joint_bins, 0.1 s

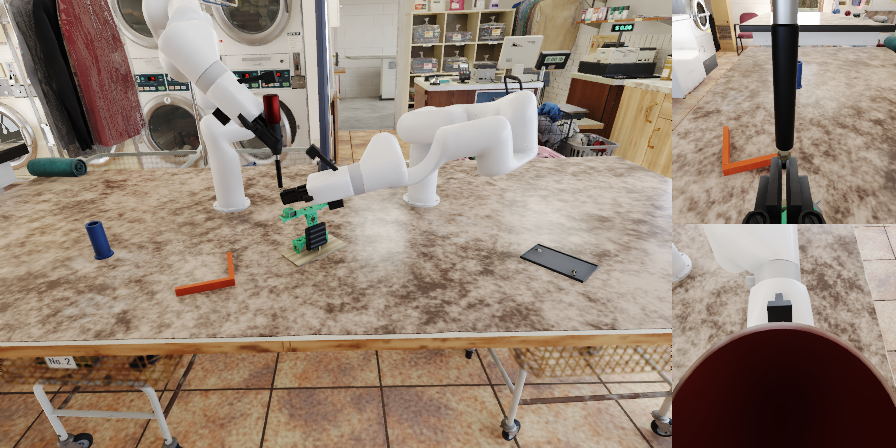R joints 34 -24 -17 133 38 60 93, 419 -105 327, 2 66 -75, 100 -4 0, 29. L joints -48 80 84 144 12 -6 -99, 419 -67 178, 2 -97 -22, -100 -2 0, 3. Camera 1271 55 525, -89 -2 -45, 0 100 -3

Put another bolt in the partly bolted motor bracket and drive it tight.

128 128 128 128 128 128 128 0 127 127 129 129 128 128 129 0
